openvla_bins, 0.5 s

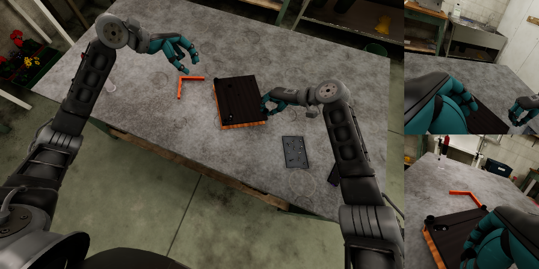R 261 -97 684, -22 45 87, -69 -70 19, 14, tips 16 34 126, 24 63 126, 6 63 125, -10 43 56. L -38 -222 535, 66 62 43, -47 79 -40, 38, tips 15 -20 125, 24 -73 125, 6 -74 125, -10 -40 66. Base. Camera 738, 0 -36 -93

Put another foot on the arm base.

144 128 164 148 156 92 1 128 128 128 128 128 128 128 128 128 128 128 128 117 104 124 191 150 150 102 128 128 128 128 128 128 128 128 128 128 128 128 128 128 128
